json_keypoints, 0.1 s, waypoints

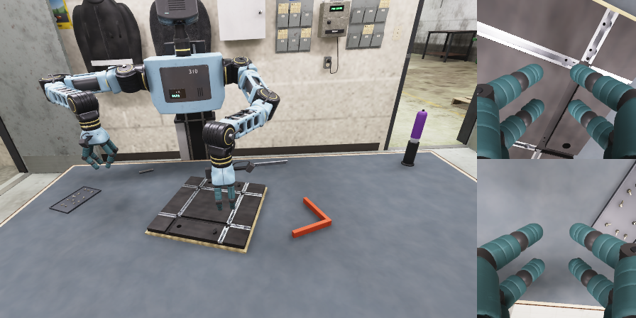R 353 -312 142, 0 1 -100, 0 -100 -1, 22, tips 19 -19 131, 19 19 131, -19 19 131, -19 -19 131. L 583 111 81, 1 1 -100, 100 -2 1, 22, tips 19 19 131, 19 -19 131, -19 -20 131, -19 19 131. Base. Camera 1205 104 548, -88 8 -46, 11 99 -5
{"right": {"points": [353.3, -313.1, 262.3, 353.2, -291.4, 142.5, 353.2, -333.3, 142.2], "thumb": [18.6, -19.1, 131.1], "index": [18.6, 19.0, 130.9], "middle": [-18.6, 19.3, 131.0], "ring": [-18.6, -19.4, 130.8]}, "left": {"points": [581.5, 110.6, 201.0, 603.9, 110.8, 81.3, 561.9, 111.8, 80.8], "thumb": [18.7, 19.1, 130.9], "index": [18.6, -19.2, 131.3], "middle": [-18.6, -19.5, 131.1], "ring": [-18.6, 19.3, 130.7]}, "base": [0.0, 0.0, 0.000]}

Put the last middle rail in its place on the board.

{"right": {"points": [353.8, -313.0, 262.3, 353.1, -291.0, 142.4, 353.5, -333.3, 142.1], "thumb": [18.6, -19.3, 131.2], "index": [18.6, 19.4, 130.7], "middle": [-18.6, 19.1, 130.7], "ring": [-18.6, -20.0, 130.7]}, "left": {"points": [582.8, 111.1, 200.6, 604.4, 111.6, 80.7, 561.9, 112.6, 80.6], "thumb": [18.8, 19.3, 130.9], "index": [18.6, -20.3, 130.9], "middle": [-18.6, -20.2, 130.8], "ring": [-18.6, 19.6, 130.9]}, "base": [2.3, -45.5, 0.065]}
